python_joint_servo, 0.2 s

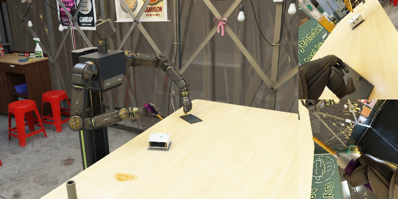R joints -1 23 -23 117 -8 -5 -14, 524 -89 189, 95 6 -29, 17 70 69, 0, tips 11 41 100, 17 39 104, 3 37 102, -10 38 102, -23 39 91. L joints 59 71 -89 95 105 -31 -44, 476 323 41, 0 0 -100, -64 77 0, 7, tips 14 -25 90, 15 -54 92, 6 -36 62, -8 -34 55, -18 -33 50. Torso joints 720. Base. Camera 1445 -1531 837, -54 78 -31, 83 55 -5
right.servo_j([-0.023, 0.400, -0.407, 2.045, -0.131, -0.094, -0.246])
right.gripper.move(0.000)
right.move_thumb(0.011, 0.041, 0.100)
right.move_index(0.017, 0.039, 0.104)
right.move_middle(0.003, 0.037, 0.102)
right.move_ring(-0.010, 0.038, 0.102)
right.move_little(-0.023, 0.039, 0.091)
left.servo_j([1.027, 1.248, -1.545, 1.650, 1.832, -0.544, -0.765])
left.gripper.move(0.007)
left.move_thumb(0.014, -0.025, 0.090)
left.move_index(0.015, -0.054, 0.092)
left.move_middle(0.006, -0.036, 0.062)
left.move_ring(-0.008, -0.034, 0.055)
left.move_little(-0.018, -0.033, 0.050)
torso.move(0.720)
base.move(0.000, 0.000, 0.000)

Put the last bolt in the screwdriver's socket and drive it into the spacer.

right.servo_j([-0.022, 0.402, -0.409, 2.049, -0.129, -0.101, -0.245])
right.move_thumb(0.021, 0.067, 0.084)
right.move_index(0.016, 0.018, 0.092)
right.move_middle(0.004, 0.033, 0.099)
right.move_little(-0.023, 0.037, 0.091)
left.servo_j([1.013, 1.243, -1.553, 1.644, 1.837, -0.525, -0.778])
left.move_index(0.015, -0.053, 0.092)
left.move_middle(0.006, -0.037, 0.062)
